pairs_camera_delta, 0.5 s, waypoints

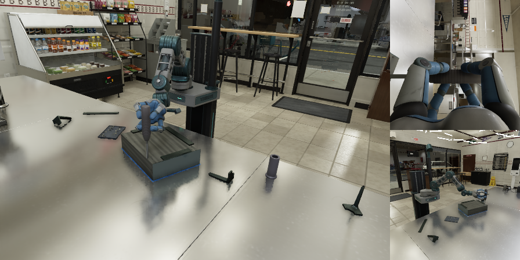R -179 -29 939, -9 42 -90, -68 -69 -25, 42, tips 0 -31 155, 31 0 155, 0 30 155, -31 0 155. Base. Camera 1358, 5 -91 -41

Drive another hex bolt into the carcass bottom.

position x=-16 y=-26 z=+6 rotation rx=+2.8 ry=+2.9 rz=-2.8 grip=-15 thumb thumb_x=+0 thumb_y=+18 thumb_z=-8 index index_x=-32 index_y=+1 index_z=-17 middle middle_x=+3 middle_y=-33 middle_z=-19 ring ring_x=+32 ring_y=+1 ring_z=-18 | base forward=+0 left=+0 turn_left=+0.0
